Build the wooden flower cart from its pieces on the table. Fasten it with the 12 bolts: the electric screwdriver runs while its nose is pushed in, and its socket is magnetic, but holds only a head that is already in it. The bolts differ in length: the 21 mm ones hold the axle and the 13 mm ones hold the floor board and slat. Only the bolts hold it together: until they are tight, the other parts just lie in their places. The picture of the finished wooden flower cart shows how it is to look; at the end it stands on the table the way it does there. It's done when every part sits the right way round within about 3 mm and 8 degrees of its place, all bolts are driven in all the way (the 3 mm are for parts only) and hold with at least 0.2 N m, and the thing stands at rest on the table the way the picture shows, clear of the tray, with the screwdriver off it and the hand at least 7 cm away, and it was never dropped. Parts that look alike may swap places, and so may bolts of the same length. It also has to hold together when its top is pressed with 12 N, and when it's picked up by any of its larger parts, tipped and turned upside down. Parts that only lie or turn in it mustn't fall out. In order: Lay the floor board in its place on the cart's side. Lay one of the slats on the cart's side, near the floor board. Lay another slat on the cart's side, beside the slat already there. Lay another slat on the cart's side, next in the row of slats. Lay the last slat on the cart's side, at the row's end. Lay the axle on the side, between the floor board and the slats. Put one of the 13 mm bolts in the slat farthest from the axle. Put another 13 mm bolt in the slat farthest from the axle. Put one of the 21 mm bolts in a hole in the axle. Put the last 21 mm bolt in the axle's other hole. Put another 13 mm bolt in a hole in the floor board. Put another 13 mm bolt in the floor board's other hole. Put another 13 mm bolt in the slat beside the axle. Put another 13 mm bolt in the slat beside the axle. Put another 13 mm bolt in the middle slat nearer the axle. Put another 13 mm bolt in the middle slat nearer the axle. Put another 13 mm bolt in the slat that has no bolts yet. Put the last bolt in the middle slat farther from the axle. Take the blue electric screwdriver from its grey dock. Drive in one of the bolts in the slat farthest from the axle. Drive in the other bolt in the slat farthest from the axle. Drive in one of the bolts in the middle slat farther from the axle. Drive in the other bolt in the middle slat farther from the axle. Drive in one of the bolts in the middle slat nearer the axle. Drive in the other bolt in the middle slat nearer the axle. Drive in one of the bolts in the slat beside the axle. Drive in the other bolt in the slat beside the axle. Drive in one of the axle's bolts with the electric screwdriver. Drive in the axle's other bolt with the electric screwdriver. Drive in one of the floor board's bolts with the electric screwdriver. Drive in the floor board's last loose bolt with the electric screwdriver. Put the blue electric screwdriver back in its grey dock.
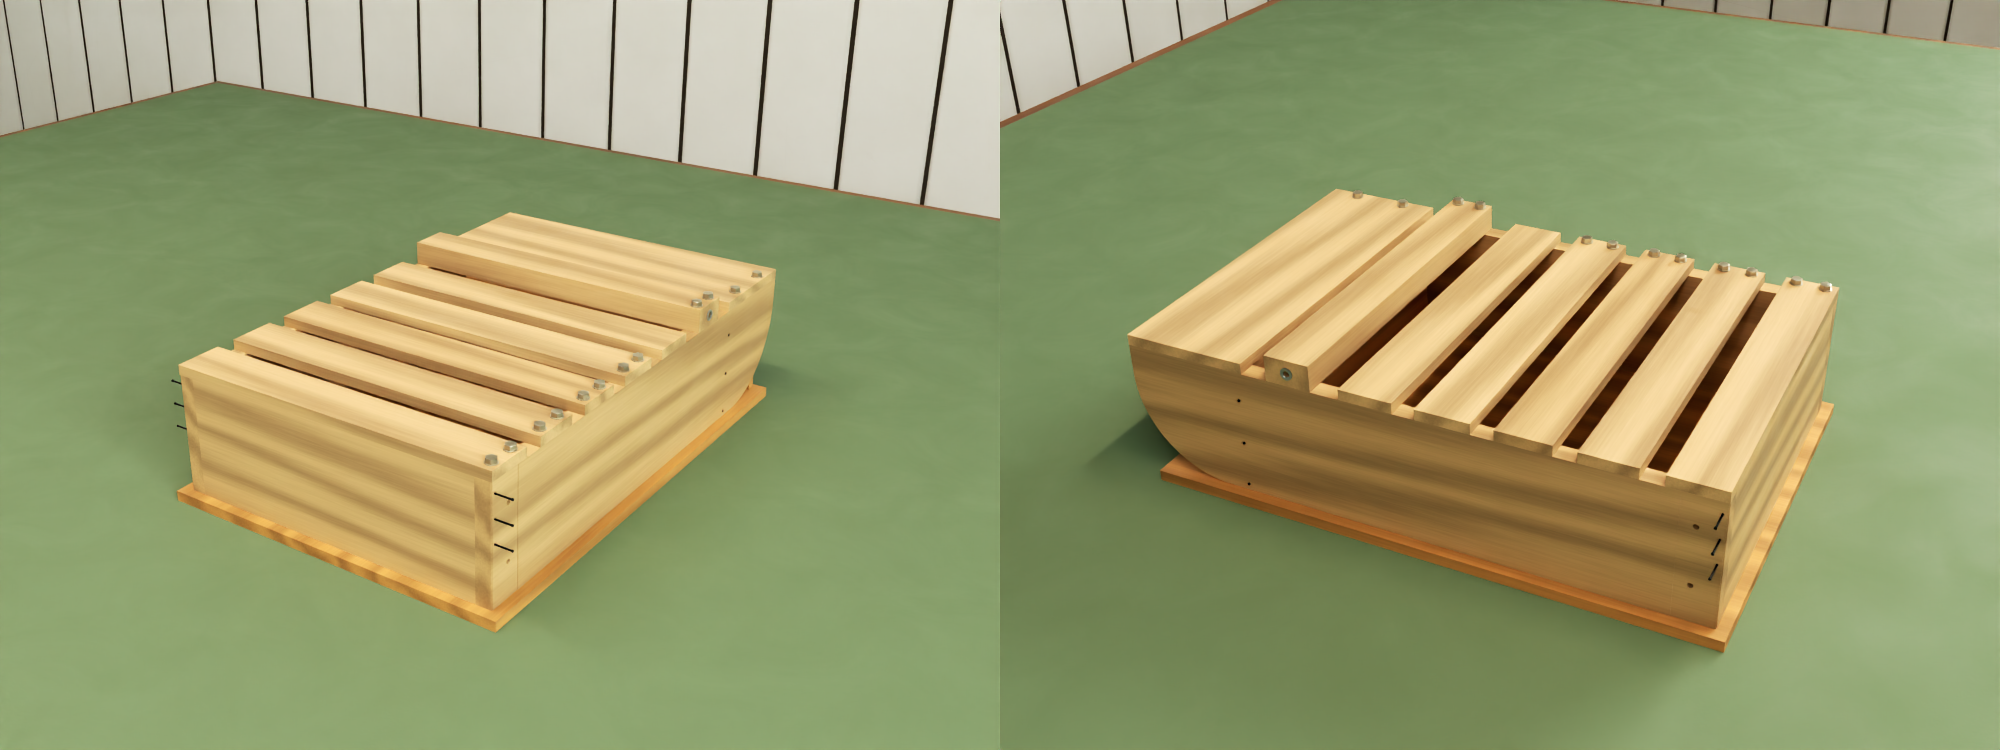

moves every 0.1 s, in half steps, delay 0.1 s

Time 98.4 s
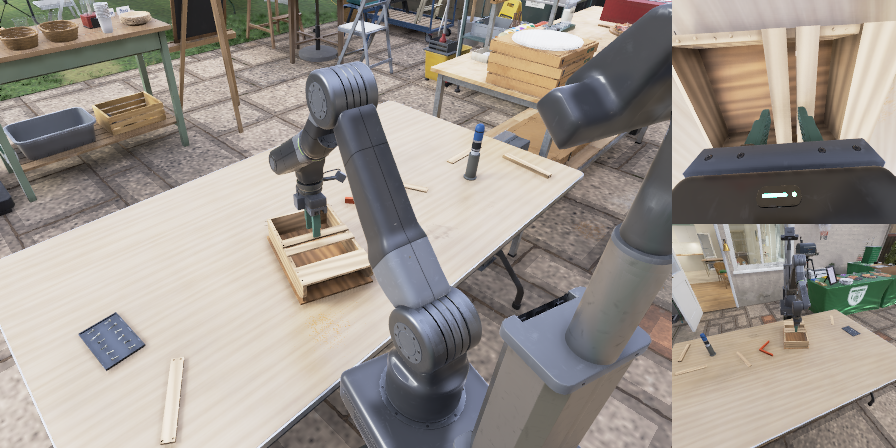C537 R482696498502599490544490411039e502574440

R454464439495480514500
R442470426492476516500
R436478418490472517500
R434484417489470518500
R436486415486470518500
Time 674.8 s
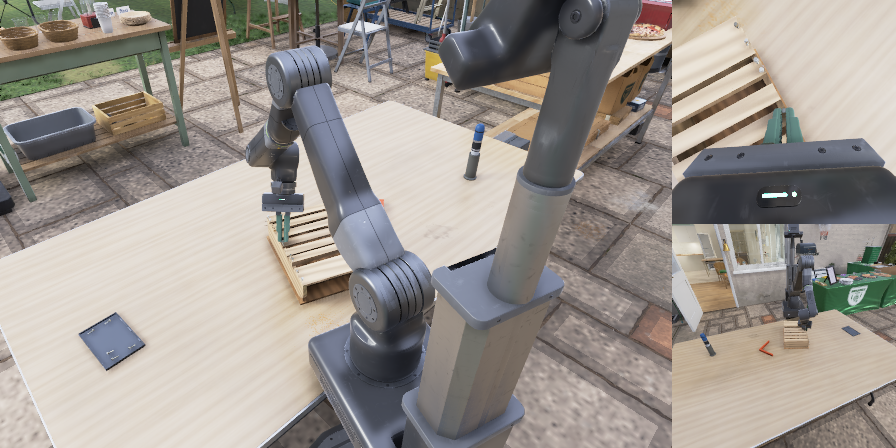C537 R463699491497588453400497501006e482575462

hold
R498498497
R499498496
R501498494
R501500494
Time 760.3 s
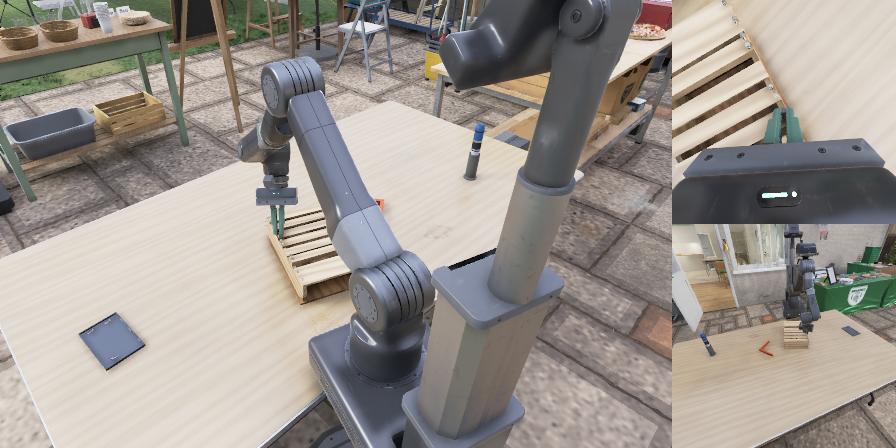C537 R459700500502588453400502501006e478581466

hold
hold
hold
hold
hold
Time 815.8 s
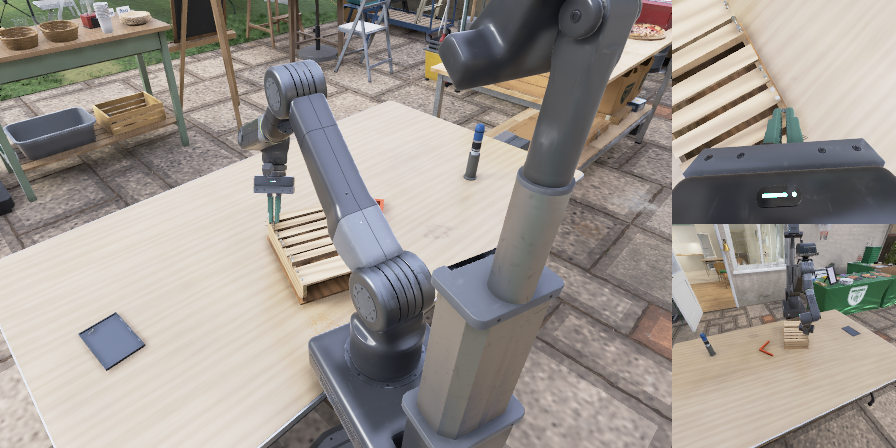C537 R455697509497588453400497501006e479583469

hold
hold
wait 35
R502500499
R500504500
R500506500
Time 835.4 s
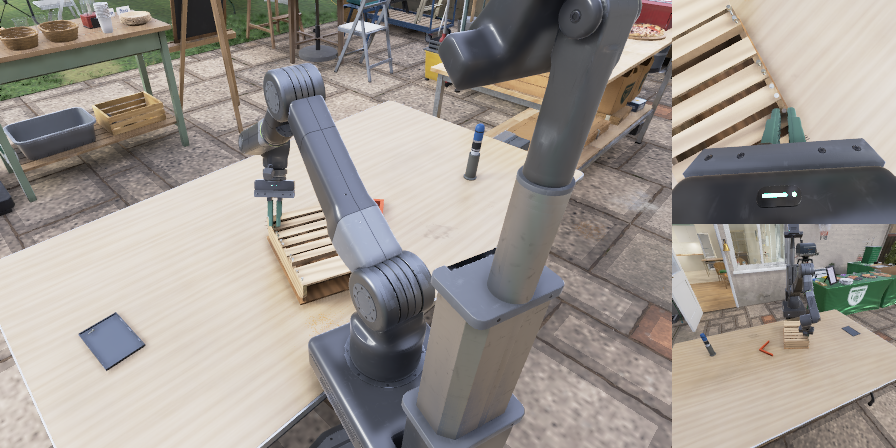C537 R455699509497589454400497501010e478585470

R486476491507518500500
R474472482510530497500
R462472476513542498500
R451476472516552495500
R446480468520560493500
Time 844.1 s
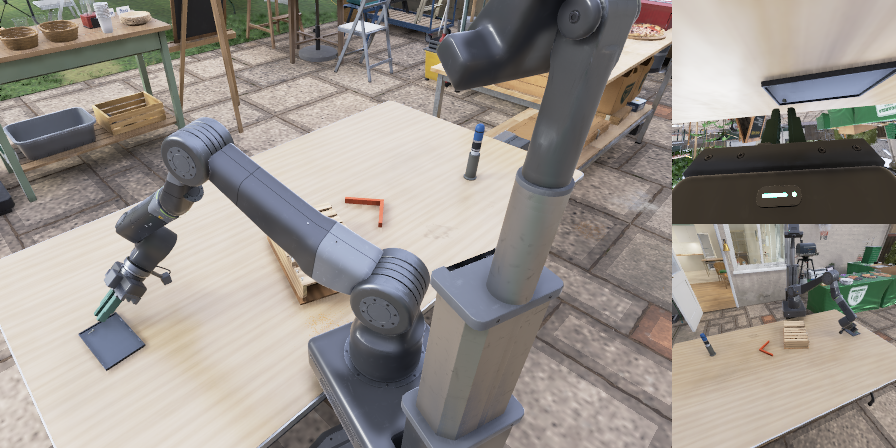C537 R354714435440562449564500423010e437600436

R480516483
R485512486
R490508487
R496504491
R501504494
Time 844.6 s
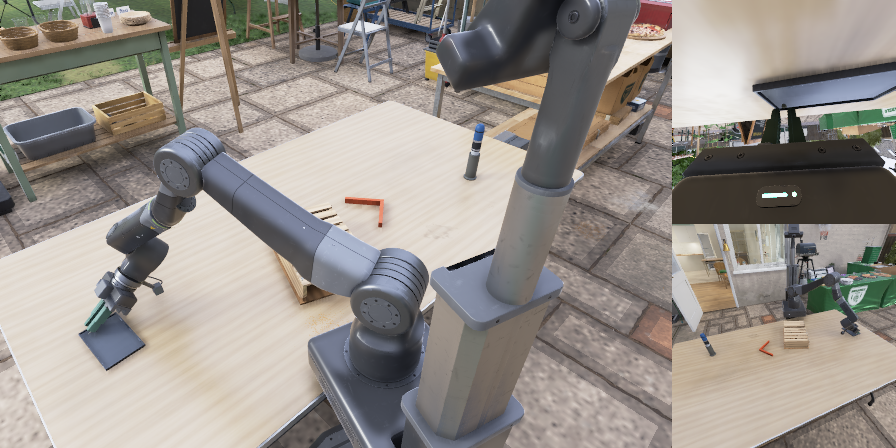C537 R349717431439562450563499422010e433604433

R506500495
R511500494
R510500497
R507502500
R504502502
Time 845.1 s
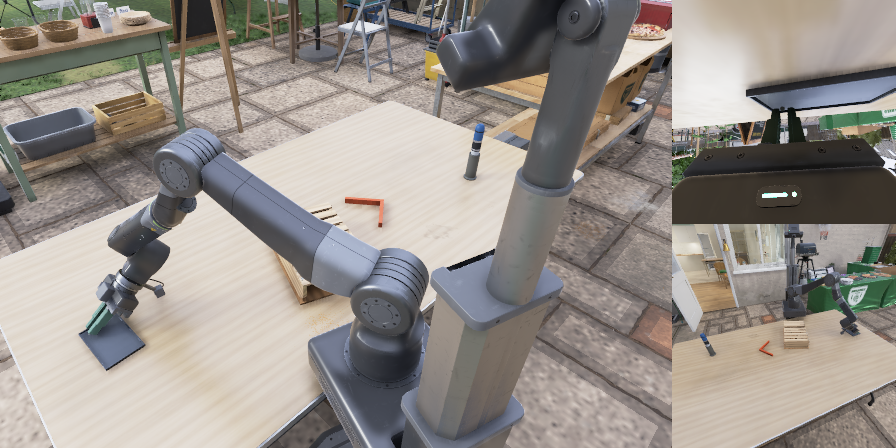C537 R350718430439562450563500422010e433604433

hold
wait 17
R502498499501500502490
hold
hold
hold
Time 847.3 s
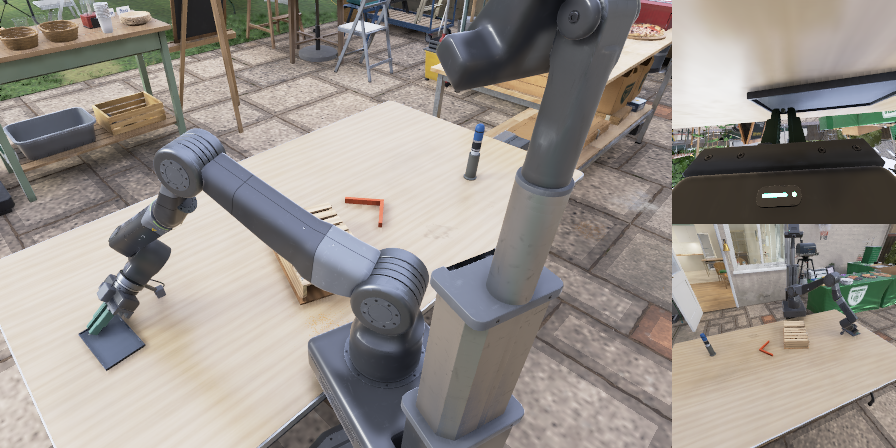C537 R350719430438561451563500422010e433604433

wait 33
R503496500
R503492500
R504482502500496500500
R510472503502490499500
R516462508504480495500
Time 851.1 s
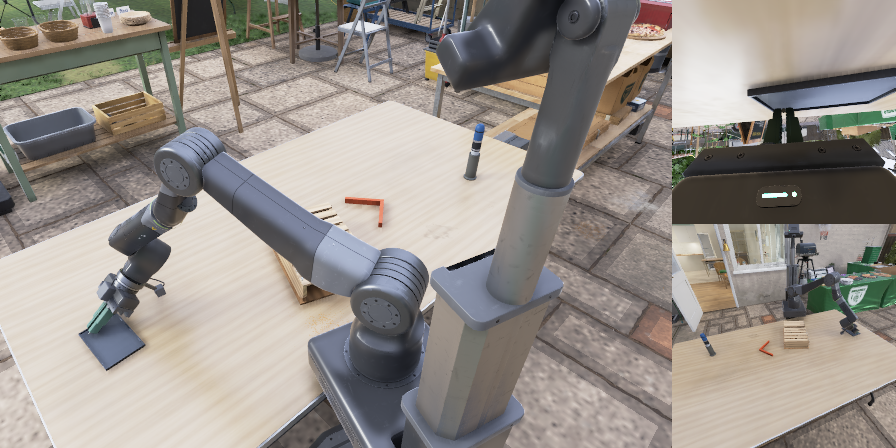C537 R351717430440562449564500423006e434602434

R527456512507470492500
R538456517511458492500
R550460523516446491500
R557464529517438490500
R564464535520436490500
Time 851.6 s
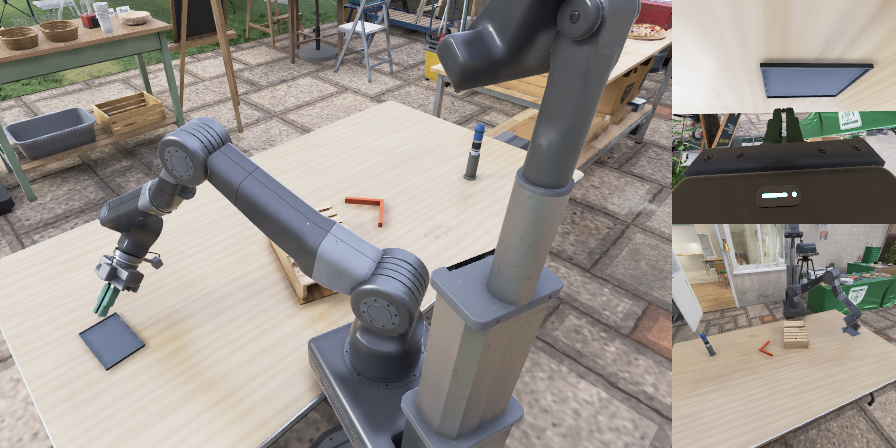C537 R358707434461569439585501447006e436598434

R565466536521434494500
R563472540522434496500
R562476546522434499500
R561478547521434502500
R559476548521432504500
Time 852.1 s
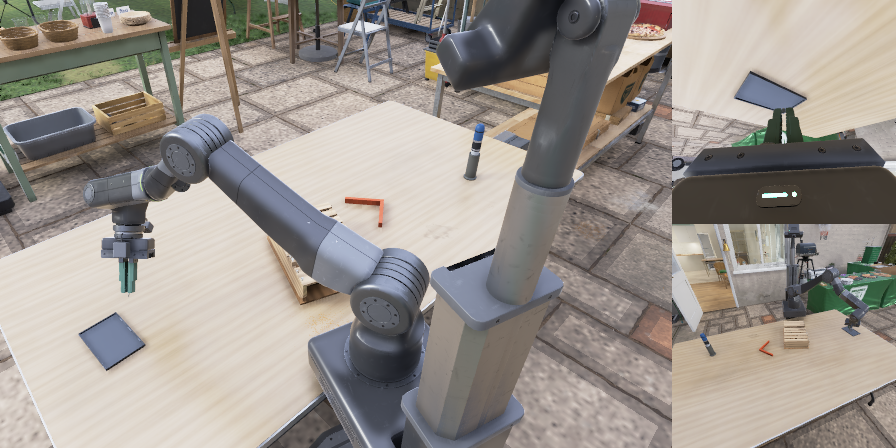C537 R376699447503583445600502510006e438596434

R559478548520432507500
R560480550520434510500
R560480550520434513500
R557480549518434514500
R556482548516434515500
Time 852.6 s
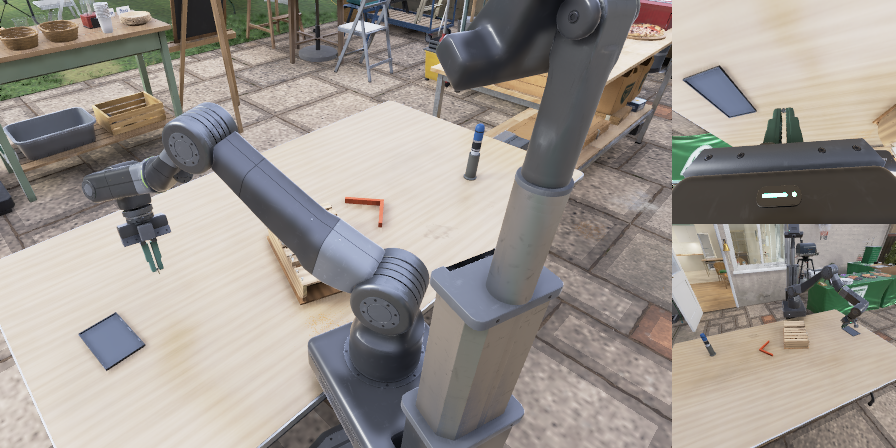C537 R390694459521592467580504560006e441590432

R556482548513434518500
R553482550512434519500
R549484551510434520500
R547488549506434521500
R552488549504436522500
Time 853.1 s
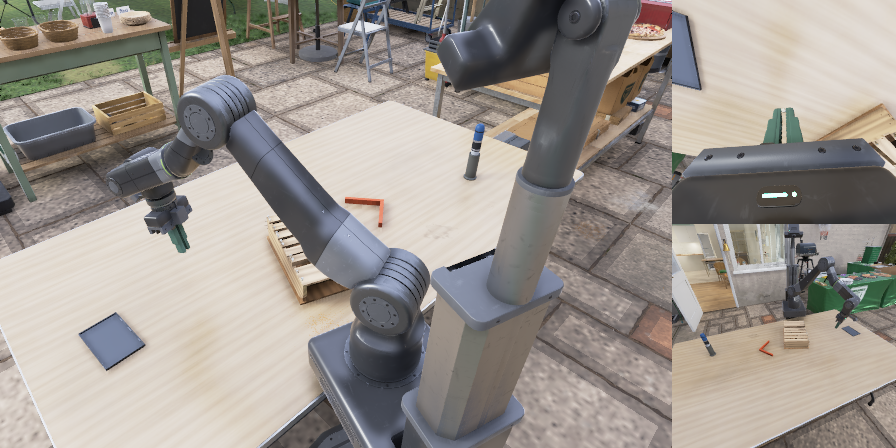C537 R404689474517598492524504597006e453575432

R553490547501436522500
R554490545498436521500
R553492543496436521500
R553492543493436520500
R554492542492436519500
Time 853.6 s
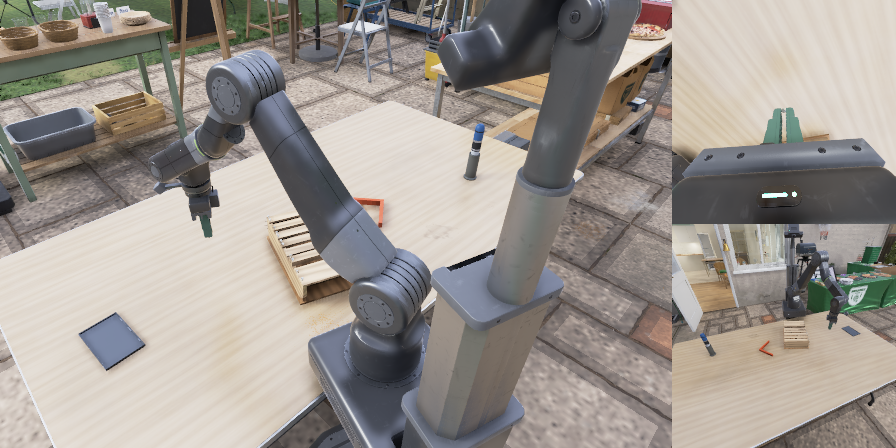C537 R416687486501600496471504596006e463569436

R557496539489436518500
R557498539485436516500
R557500539484436515500
R558500537484434512500
R559502535482434509500
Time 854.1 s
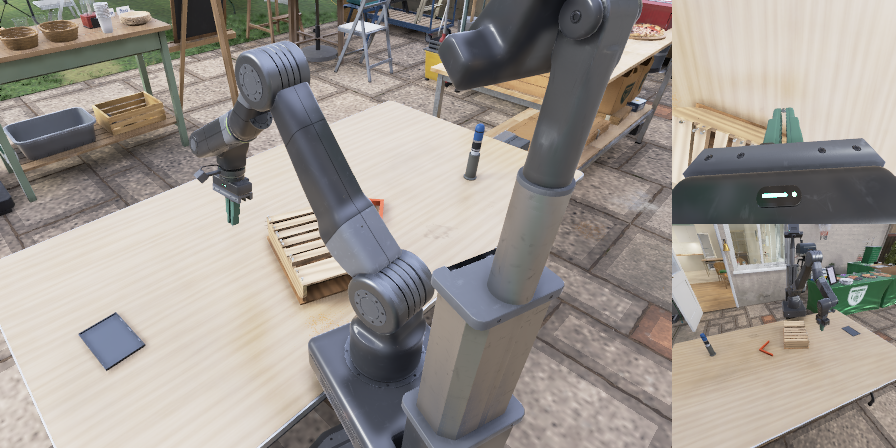C537 R431687497491598481422505562006e473569447

R561504537480436507500
R562510539479438506500
R559514535480440503500
R553520533483446500500
R542524526486456498500
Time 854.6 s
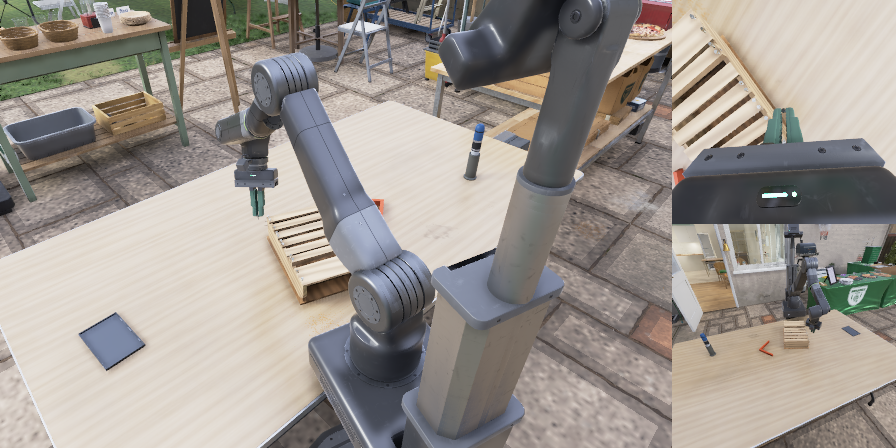C537 R446689508502592462400506507006e475579462

R530524517489468498500
R517522510494480499500
R509520506497490500500
R504514502
R502508499
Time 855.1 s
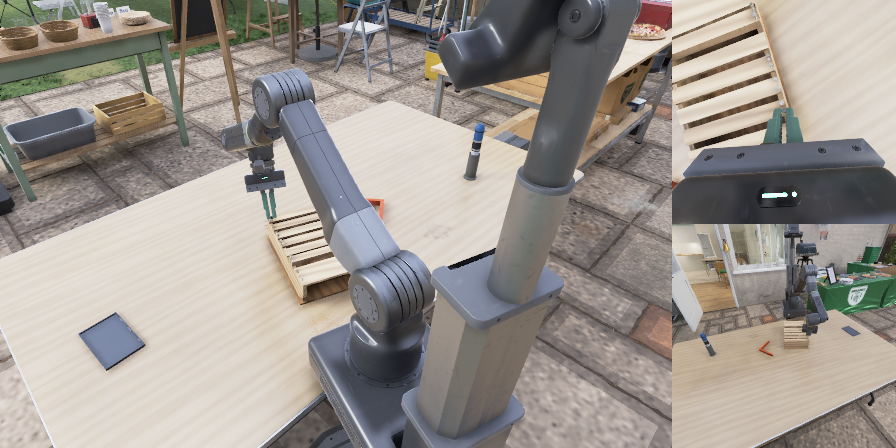C537 R453696512514588456402506480006e473589469

hold
R502500499
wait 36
R502500499
R502504499
R500506500
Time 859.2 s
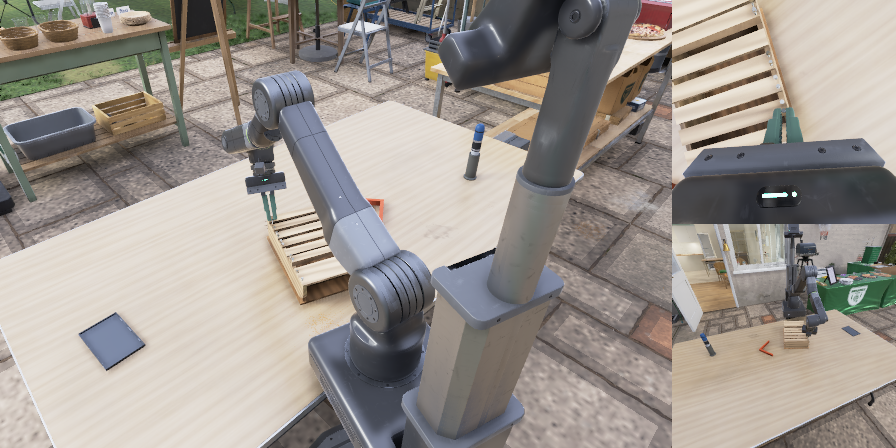C537 R453697513514589456402506480006e473589469

R500506500
R502506499
R502506499
R502504499
R500502497
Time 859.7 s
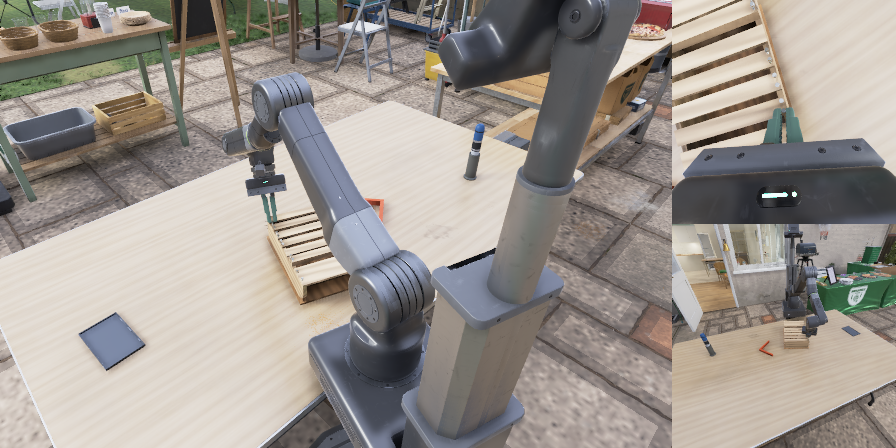C537 R453699513514589456402506480006e472590470

R502500496
hold
hold
hold
R503498500
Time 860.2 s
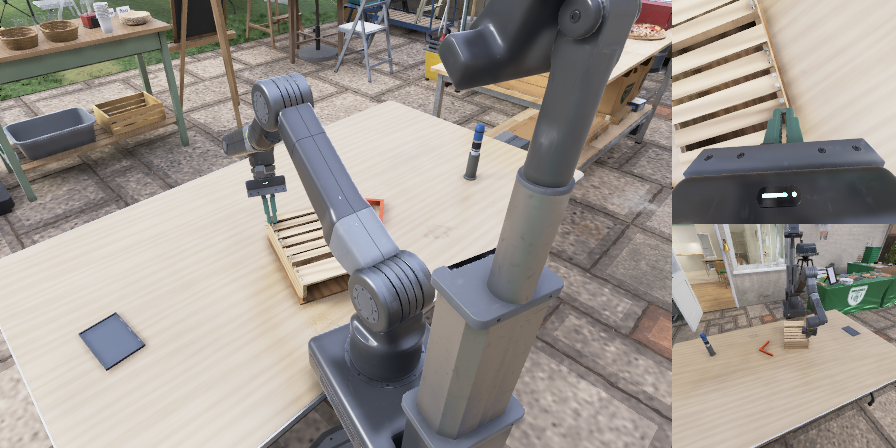C537 R453699512514589456402506480006e472590470

R501498502
hold
R499498498
hold
R498500497
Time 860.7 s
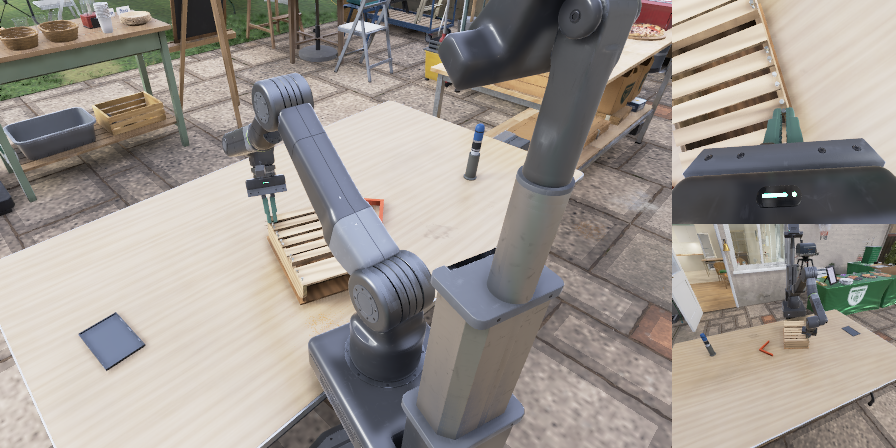C537 R453699513514589456402506480006e472590470

R500500497
R502502499
R502504499
hold
hold
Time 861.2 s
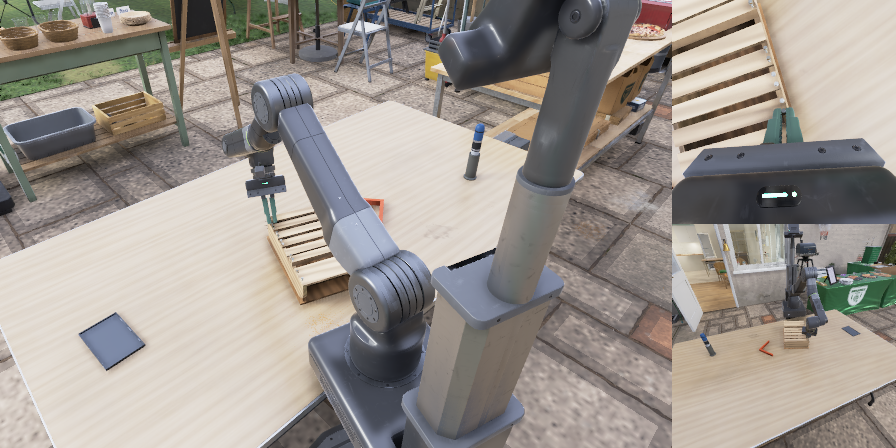C537 R453700513514588456402506480006e472591470

hold
hold
hold
hold
hold
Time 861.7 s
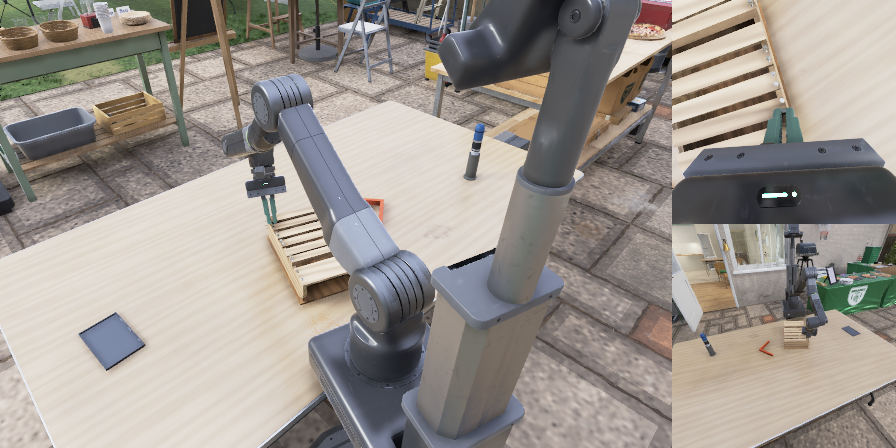C537 R453700513514589456402506480006e472591470

hold
hold
hold
hold
hold
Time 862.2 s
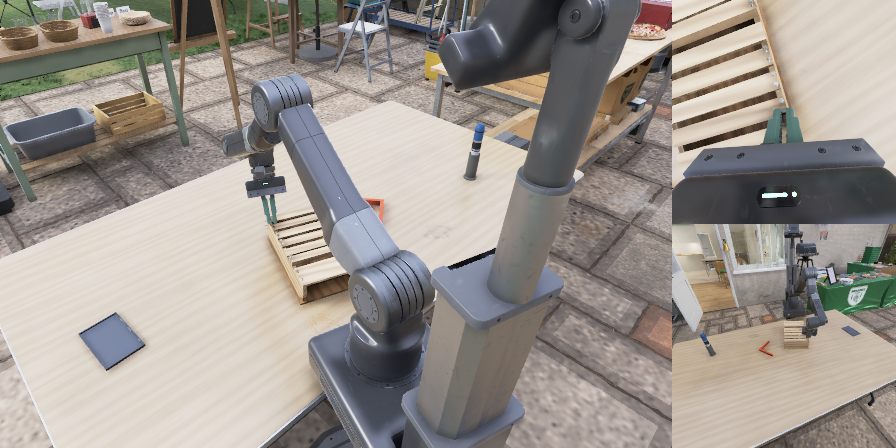C537 R453700513514589456402506480006e472591470

hold
hold
hold
hold
hold
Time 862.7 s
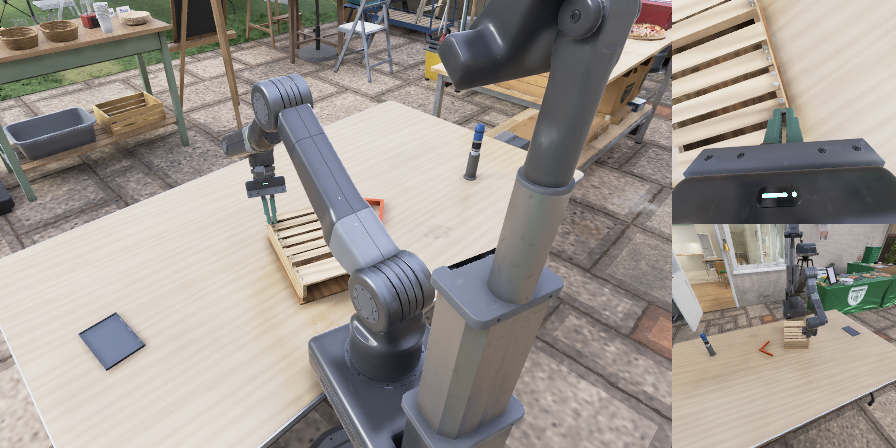C537 R453700513514589456402506480006e472591470

hold
hold
hold
hold
hold
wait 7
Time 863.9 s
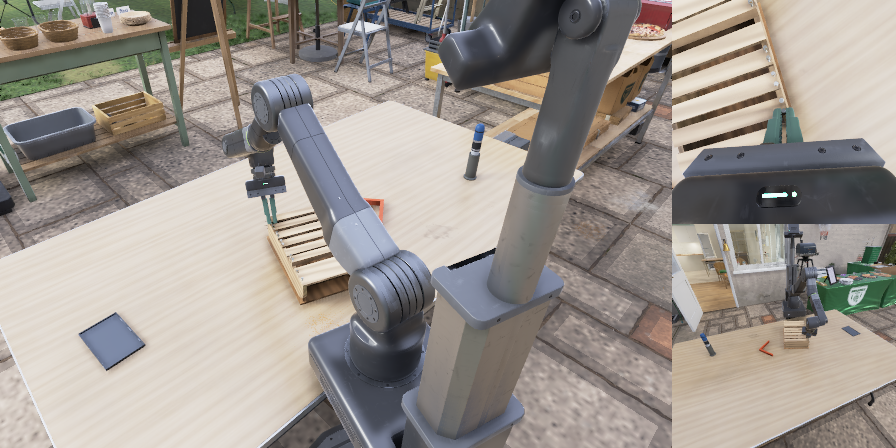C537 R453700513514589456402506480006e472591470

hold
hold
hold
hold
hold
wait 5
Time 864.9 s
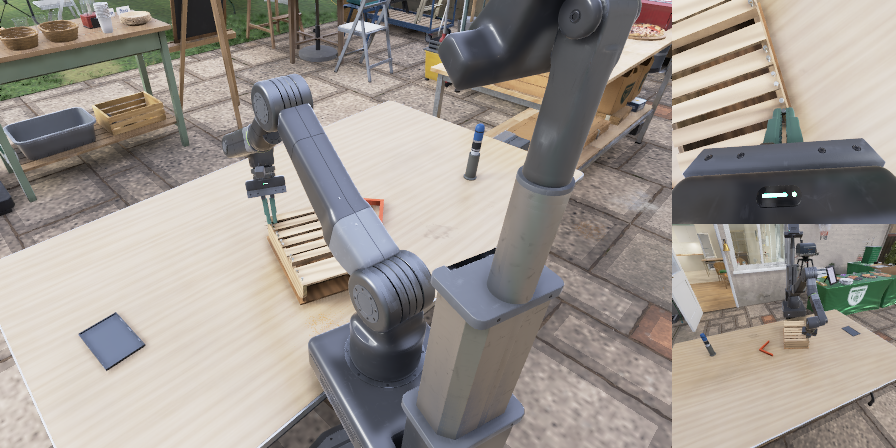C537 R453700513514589456402506480006e472591470

hold
hold
hold
hold
hold
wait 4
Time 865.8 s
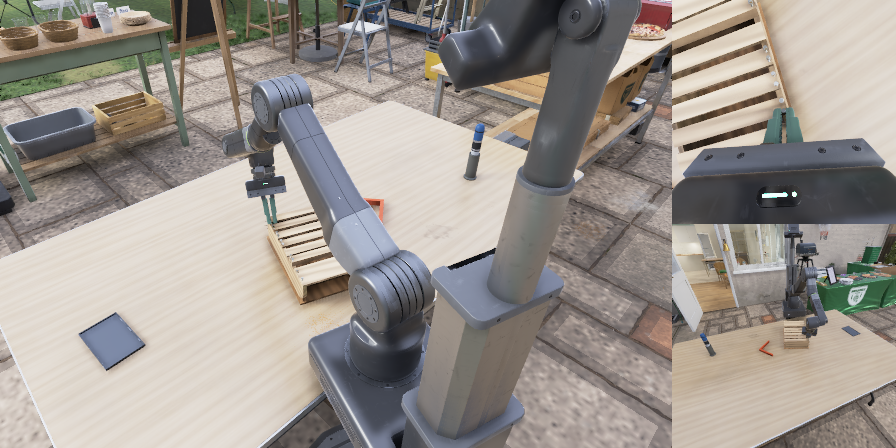C537 R453700513514589456402506480006e472591470

hold
hold
hold
hold
hold
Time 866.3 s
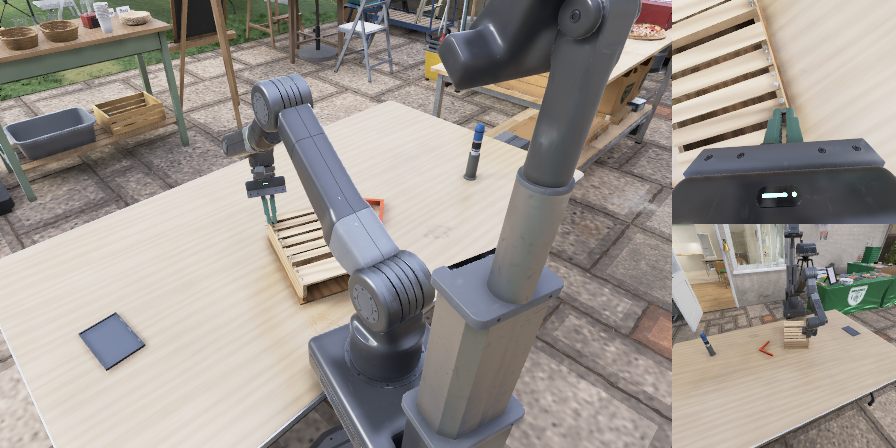C537 R453700513514589456402506480006e472591470

hold
hold
hold
hold
hold
hold
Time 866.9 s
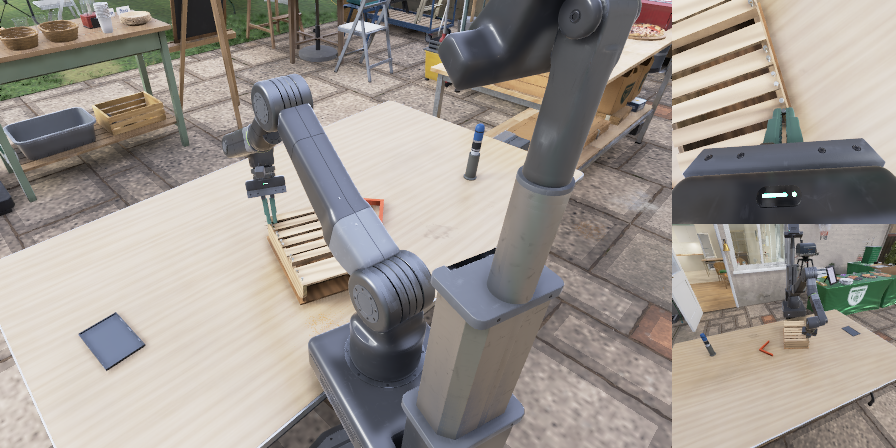C537 R453700513514589456402506480006e472591470

hold
hold
hold
hold
hold
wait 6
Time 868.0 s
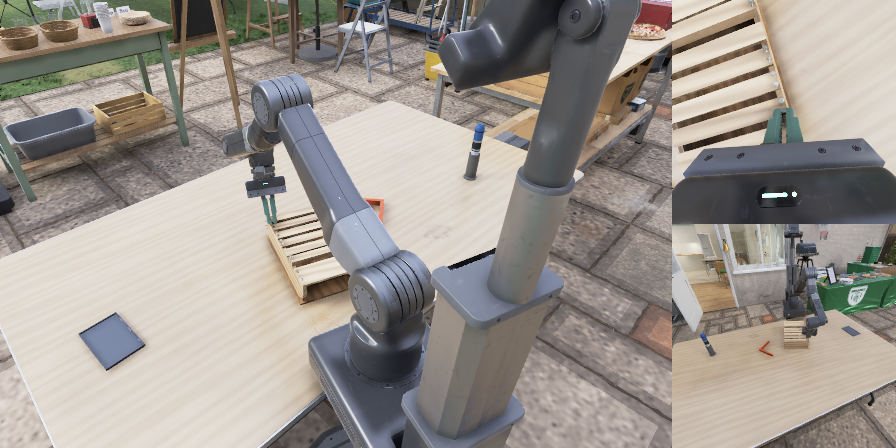C537 R453700513514589456402506480006e472591470

hold
hold
hold
hold
hold
hold
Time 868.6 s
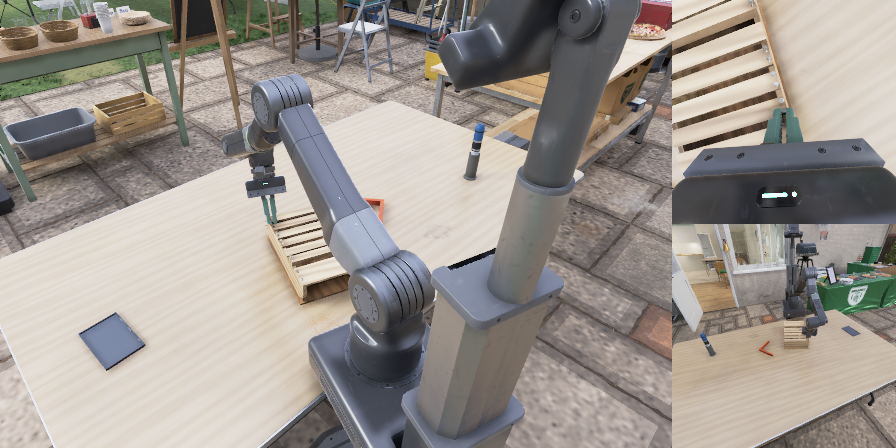C537 R453700513514589456402506480006e472591470

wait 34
R502498499500500500514
R502498499500500500504
hold
hold
hold
hold
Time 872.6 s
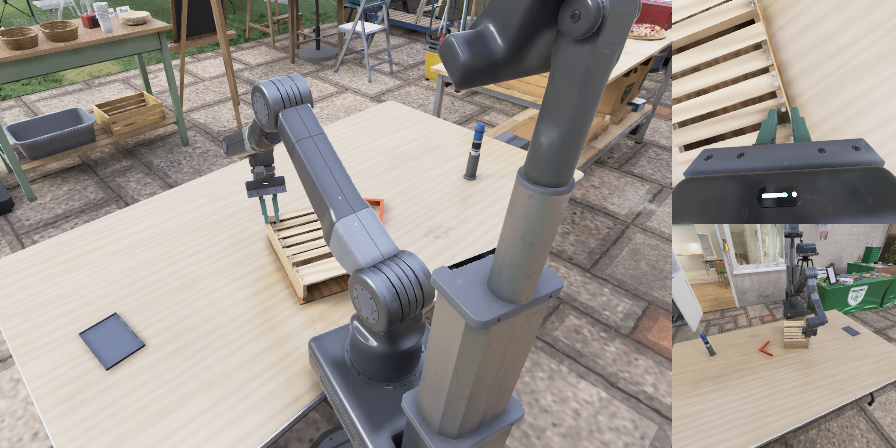C537 R453700513514588456402506480020e472591470

R502498499
R502492499
R502486499501500502500
R500480500504500502500
R500476500510500503500
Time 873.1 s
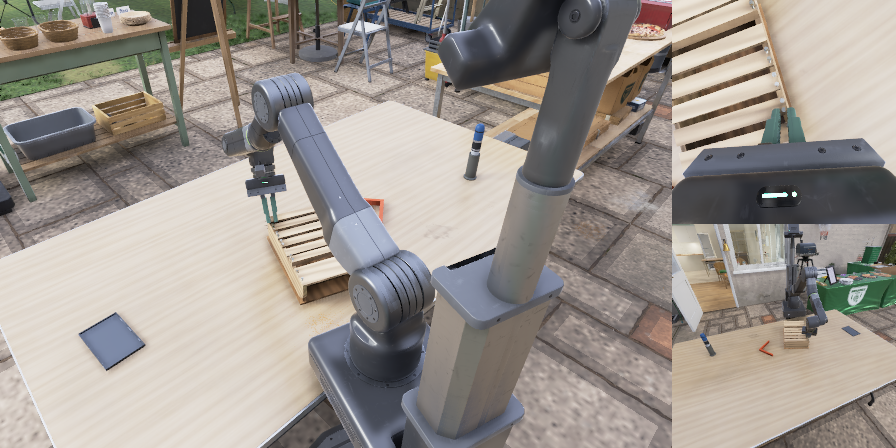C537 R453698513514589456402506480010e473589469

R500472503516498505500
R501472504522498506500
R499474506526498508500
R498478507530500510500
R496482505533500510500
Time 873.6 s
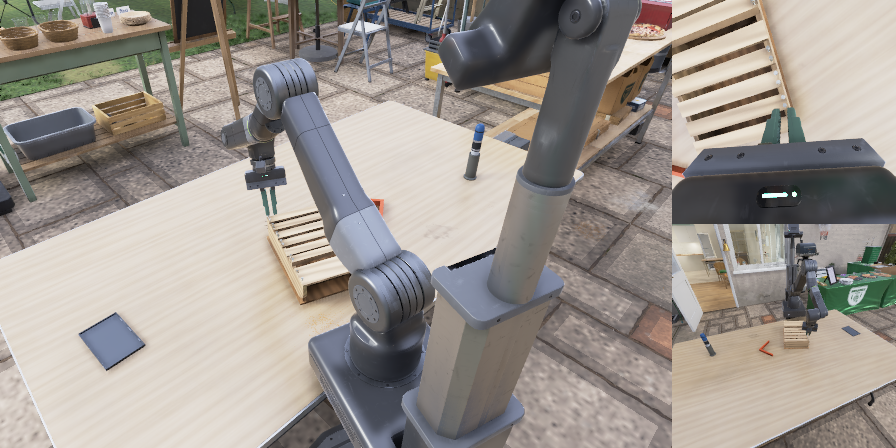C537 R453691514509596473402504480010e476577461

R498484504532500509500
R501484504526498508500
R501486504522500506500
R500492503516500505500
R500494500510500503500
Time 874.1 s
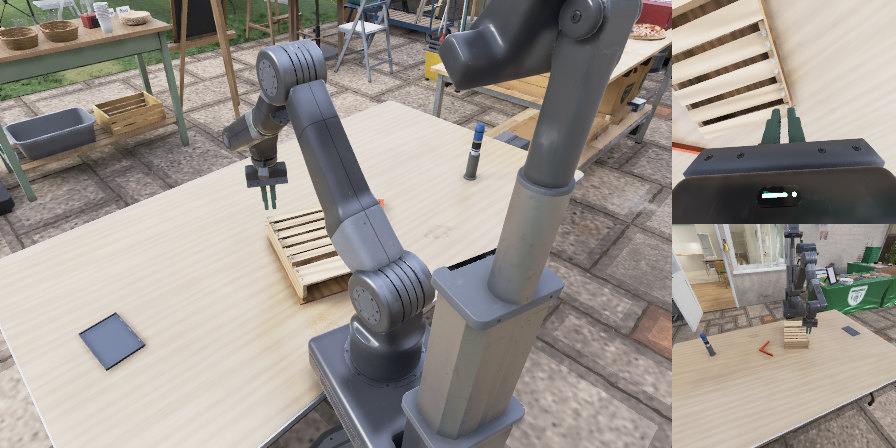C537 R452688516502600496402501481010e479569454

R502498499504500502500
hold
hold
R502498499
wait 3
B501496500
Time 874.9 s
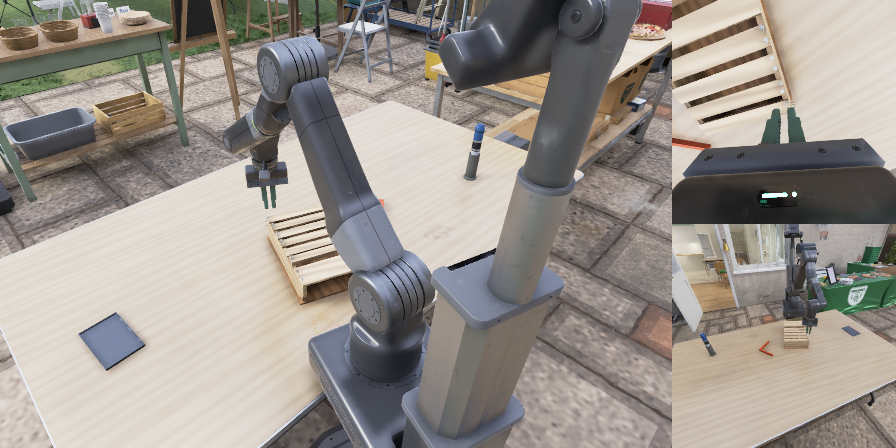C537 R452687516500600500402500481010e480568452

B504488500
B508476500
B512465501
B515455501
B517448501
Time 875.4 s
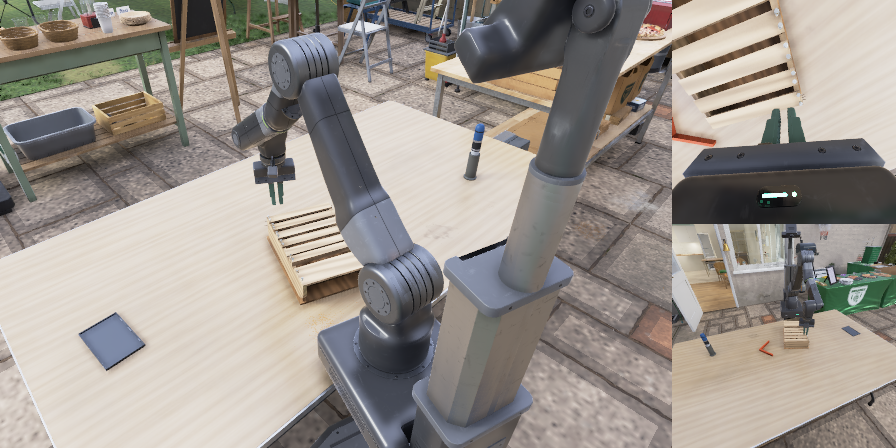C537 R459688522500600500402501481010e487568459

B519442501
B520439501
B521437501
B521438501
B519442501
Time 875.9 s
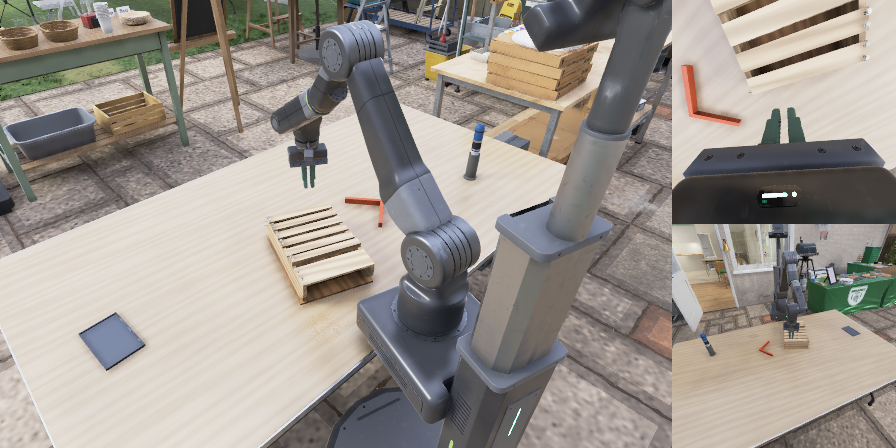C537 R481688545500600500402500480010e509568482

B517447501
B515455500
B512464500
B509474500
B505485501
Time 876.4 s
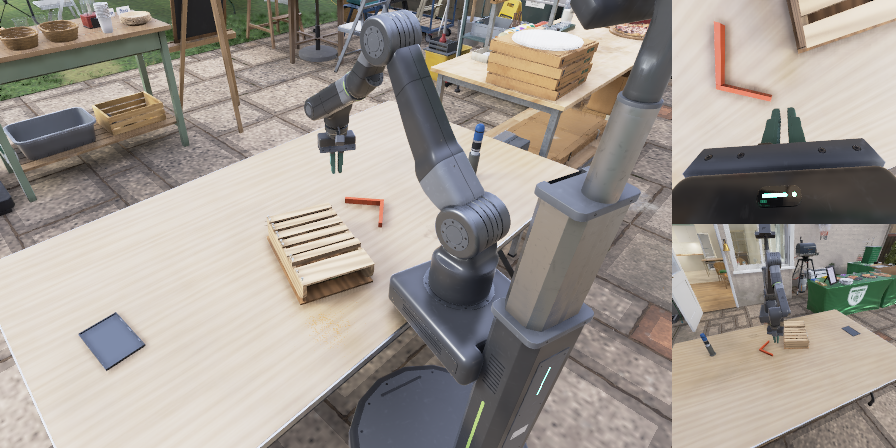C537 R502688566500600500402500480010e531567503

hold
hold
hold
hold
hold
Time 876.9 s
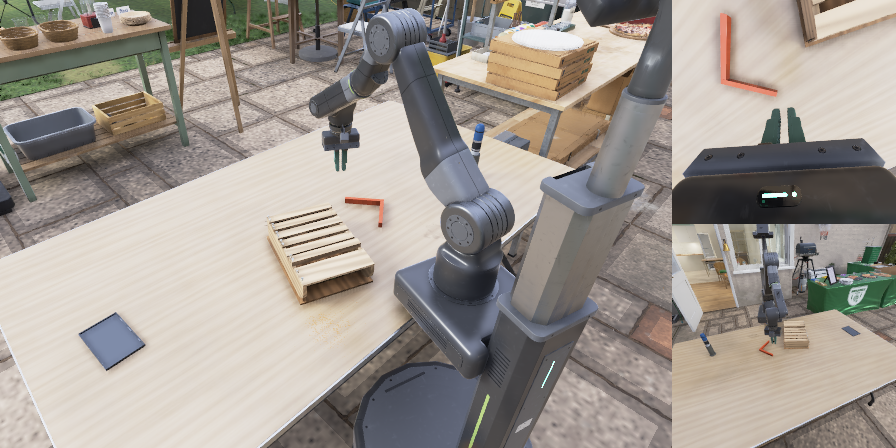C537 R503687567500600500402500480010e532567504

hold
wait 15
R502498499
R508494501500502500500
R516486505500506500500
R529474508500514500500
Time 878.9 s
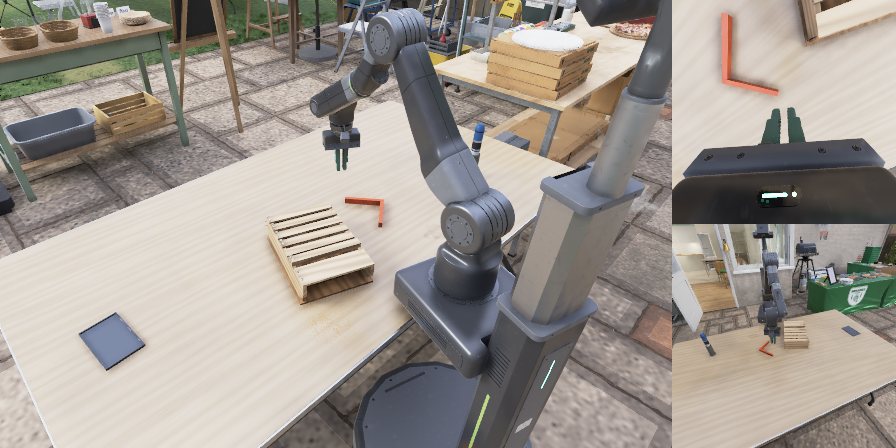C537 R504687568500600500402500481010e532567504

R542466513500520500540
R561456521500524500540
R573448527500530500540
R583448530500534500540
R587454532500536500525
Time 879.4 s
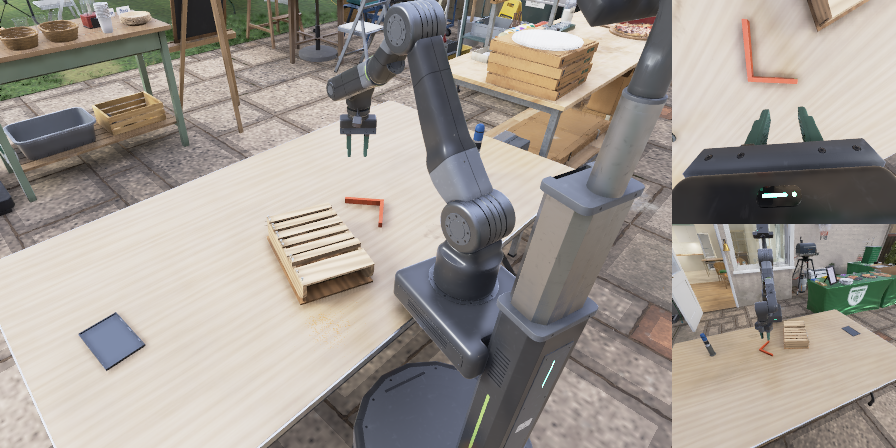C537 R518676574500600500400500503050e541563503

R591458531500536500500
R591460531502534499500
R595462529502534499500
R595466526499536498500
R598470526500536500500
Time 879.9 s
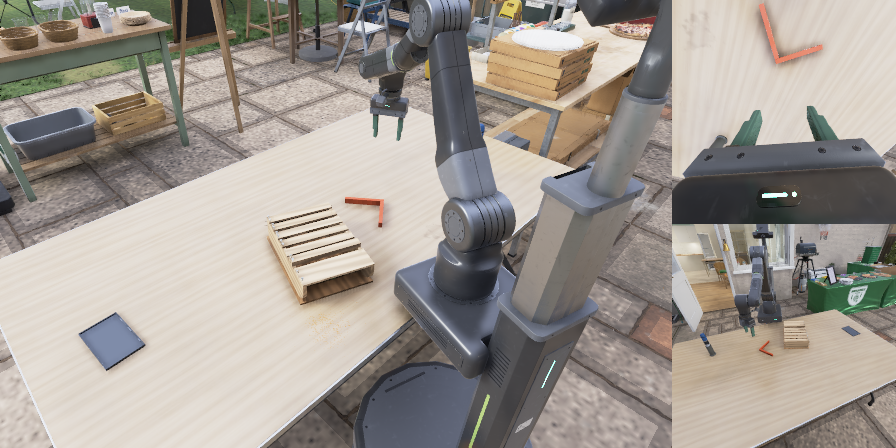C537 R543665583500600500406500535064e553559504

R599476528500534500500
R602480528500534500500
R602484528499536498500
R602486528500536497500
R599486528502536499500
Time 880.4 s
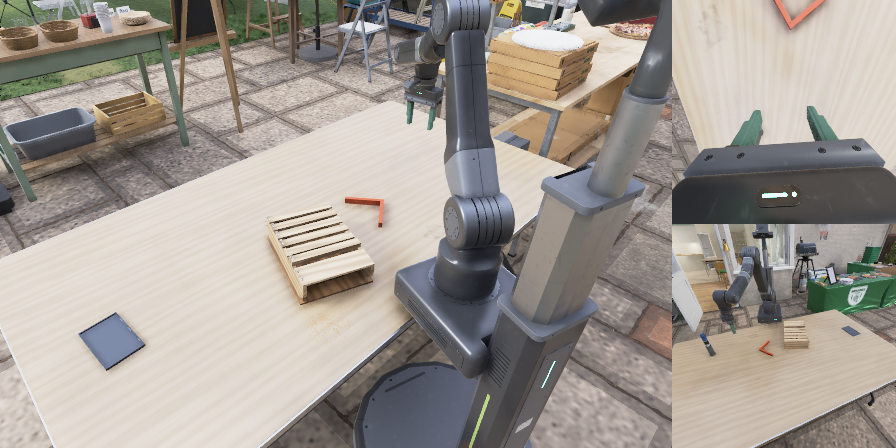C537 R572660592500600500425500566064e567560509

R597488529500536500500
R598490534500534500500
R598492536500534497500
R597496535500536497500
R595504533502536499500
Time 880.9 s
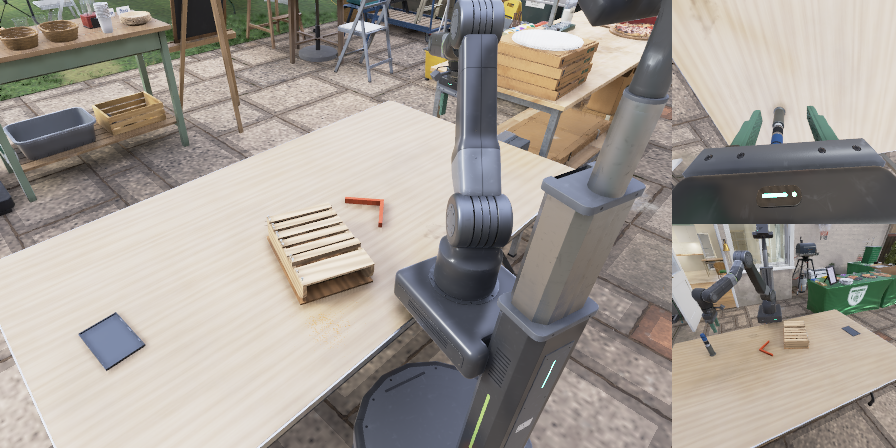C537 R599658602500600499451501587064e579566518

R597508532500534500500
R589512528500532500500
R575514523502528499500
R558516517502522499500
R543518510502516499500
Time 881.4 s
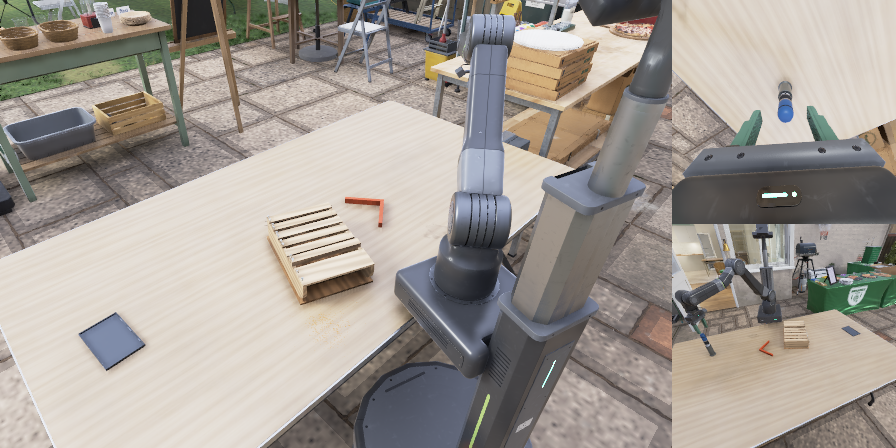C537 R621661610500600499477500597064e590576527

R526516505500510500500
R513510500
R502504499
hold
hold
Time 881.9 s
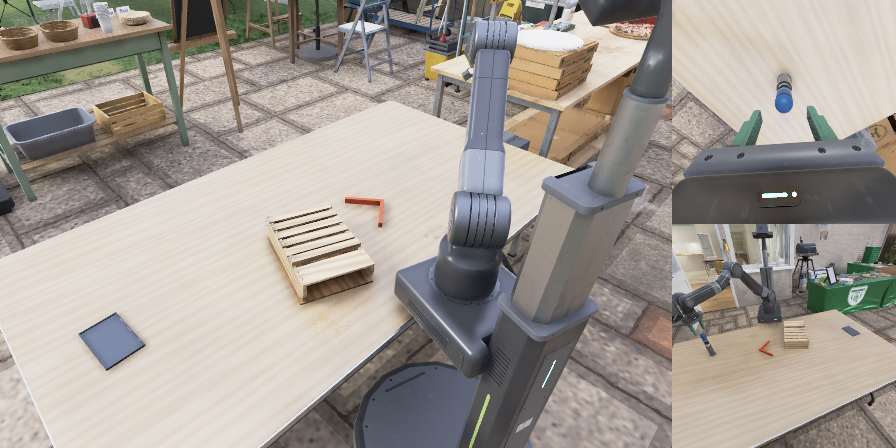C537 R624664611500600499481501598064e592579529

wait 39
R499502498
R498510497
R498524497
R498540497
R496556498
